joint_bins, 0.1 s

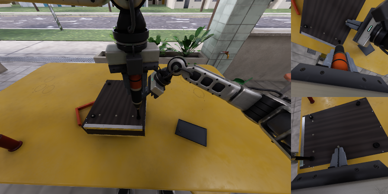R joints 65 30 -65 99 -93 67 -26, 449 22 164, 3 65 -76, 100 -5 0, 2. L joints 121 21 -97 107 -61 87 -87, 346 29 296, 1 0 -100, 16 -99 0, 34. Torso joints 372. Base. Head 0 45. Camera 121 0 488, 71 0 -71, 0 -100 0

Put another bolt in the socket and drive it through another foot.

127 128 127 127 127 127 127 0 128 128 128 128 128 128 128 55 128 128 128 128 128 128
